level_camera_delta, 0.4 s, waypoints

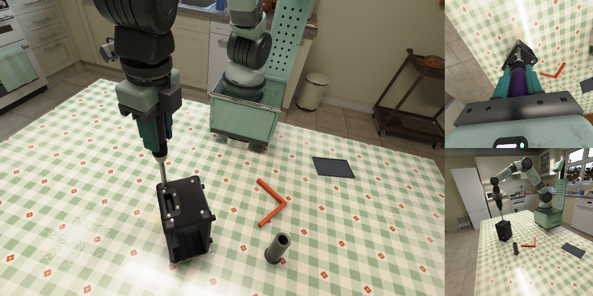R -95 285 306, -1 100 0, 41 0 91, 30. Camera 651, 6 70 71, 100 -9 0

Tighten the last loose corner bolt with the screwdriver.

R500508500500500500470
